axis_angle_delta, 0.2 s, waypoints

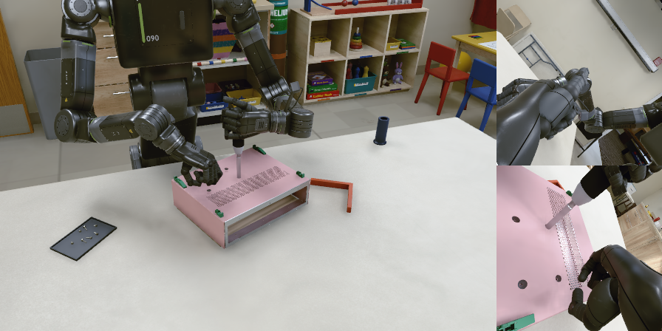R 421 12 123, 17 3 -98, 34 94 9, 3, tips 18 34 106, 18 60 107, 6 44 74, -10 40 66, -22 39 59. L 319 91 297, -73 -68 7, -68 72 -10, 0, tips 66 -95 80, 21 -44 79, 5 -38 74, -11 -35 72, -29 -49 78. Base. Camera 1390 -193 792, -81 27 -52, 32 95 0

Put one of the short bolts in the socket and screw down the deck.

right position: 0.0 0.0 0.0; thumb: 0.0 0.0 0.0; index: 0.0 0.0 0.0; middle: 0.0 -0.1 0.0; ring: 0.0 0.0 0.0; little: 0.0 0.0 0.0
left position: -0.2 0.1 0.0; rotation: 0.13 -0.99 -0.04 0.3; thumb: -0.2 -0.1 0.0; index: 0.0 0.0 -0.3; middle: 0.0 -0.1 -0.4; ring: 0.0 -0.1 -0.3; little: 0.0 0.0 -0.1
base: 0.0 0.0 0.0
